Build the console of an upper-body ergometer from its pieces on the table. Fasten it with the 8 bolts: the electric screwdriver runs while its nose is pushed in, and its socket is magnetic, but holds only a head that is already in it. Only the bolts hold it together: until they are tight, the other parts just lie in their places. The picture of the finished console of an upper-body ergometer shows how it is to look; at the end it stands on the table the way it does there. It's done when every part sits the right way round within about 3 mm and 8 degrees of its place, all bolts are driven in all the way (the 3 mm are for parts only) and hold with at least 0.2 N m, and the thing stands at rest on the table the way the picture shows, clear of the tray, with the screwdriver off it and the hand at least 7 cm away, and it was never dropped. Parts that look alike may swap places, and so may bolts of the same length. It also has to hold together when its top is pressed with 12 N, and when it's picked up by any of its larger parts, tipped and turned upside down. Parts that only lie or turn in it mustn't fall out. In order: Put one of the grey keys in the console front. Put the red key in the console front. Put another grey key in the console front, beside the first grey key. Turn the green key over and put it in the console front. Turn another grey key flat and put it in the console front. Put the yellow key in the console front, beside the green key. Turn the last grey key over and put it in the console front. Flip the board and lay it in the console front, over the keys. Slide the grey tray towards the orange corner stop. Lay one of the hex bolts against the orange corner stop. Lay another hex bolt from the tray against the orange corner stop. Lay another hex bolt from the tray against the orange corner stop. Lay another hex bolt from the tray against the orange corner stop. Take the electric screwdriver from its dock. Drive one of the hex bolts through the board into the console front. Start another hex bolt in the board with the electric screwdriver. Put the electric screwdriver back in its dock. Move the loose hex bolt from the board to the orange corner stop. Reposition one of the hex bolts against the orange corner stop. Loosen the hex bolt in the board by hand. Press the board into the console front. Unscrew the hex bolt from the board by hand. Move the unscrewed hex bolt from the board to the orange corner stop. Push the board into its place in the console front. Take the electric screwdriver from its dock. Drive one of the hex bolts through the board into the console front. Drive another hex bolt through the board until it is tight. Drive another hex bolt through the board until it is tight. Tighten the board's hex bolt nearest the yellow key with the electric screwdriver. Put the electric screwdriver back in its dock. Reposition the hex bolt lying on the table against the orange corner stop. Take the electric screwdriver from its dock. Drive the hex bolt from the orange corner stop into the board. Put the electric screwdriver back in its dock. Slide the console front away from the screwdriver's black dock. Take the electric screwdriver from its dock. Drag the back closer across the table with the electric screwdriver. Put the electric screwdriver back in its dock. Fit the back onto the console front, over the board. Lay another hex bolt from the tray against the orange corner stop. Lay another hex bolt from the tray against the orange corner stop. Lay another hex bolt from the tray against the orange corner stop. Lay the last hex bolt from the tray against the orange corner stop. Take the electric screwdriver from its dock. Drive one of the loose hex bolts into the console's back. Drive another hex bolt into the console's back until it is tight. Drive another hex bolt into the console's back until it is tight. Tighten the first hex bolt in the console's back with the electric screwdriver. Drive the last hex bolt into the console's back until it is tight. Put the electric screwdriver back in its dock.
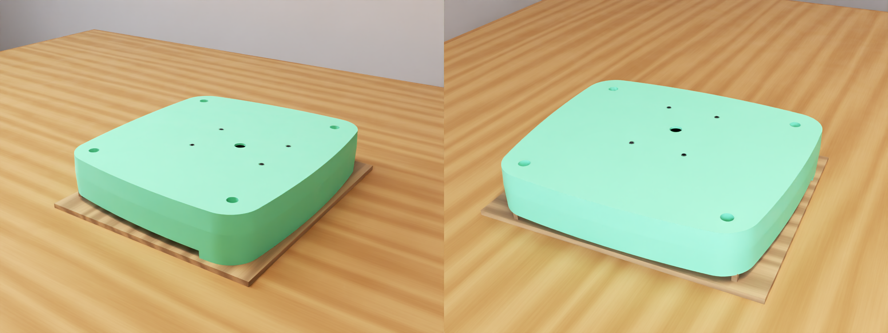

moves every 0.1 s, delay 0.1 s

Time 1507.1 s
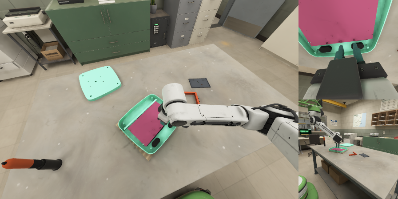C556 R516633302500600500565500576030e600582285 E480556

R489501492500504500500
hold
hold
hold
hold
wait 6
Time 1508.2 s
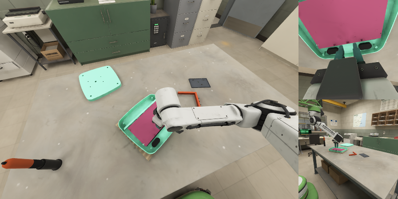C556 R513633300500600500567500574030e598581287 E480556

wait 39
R500504500500500500490
R499512499500499501500
R499517499
R499517499e500503498
R500515499
R500512499
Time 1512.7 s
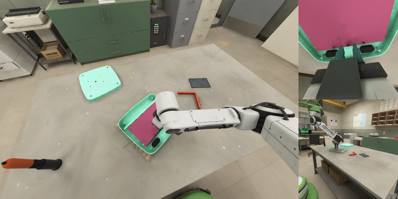C556 R513639300499600500567500575024e598582286 E480556

R500509499499500500500
hold
R499500500500500500500
hold
hold
